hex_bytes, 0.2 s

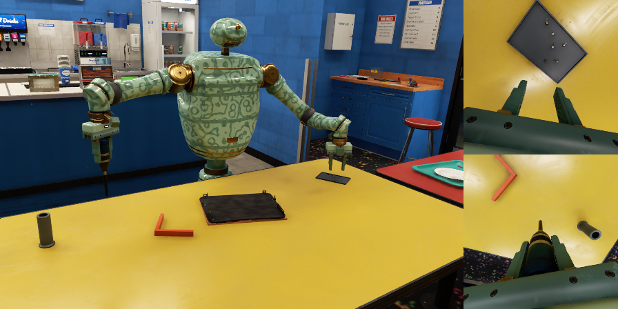R -406 396 1180, 0 100 0, -48 0 -88, 36. L 512 580 1684, 4 100 5, 100 -4 -6, 47. Base. Camera 661, 1 30 95, 100 -3 0

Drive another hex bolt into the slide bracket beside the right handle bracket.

800800800800800800FFE8408BC84C7A0855485E41800800800
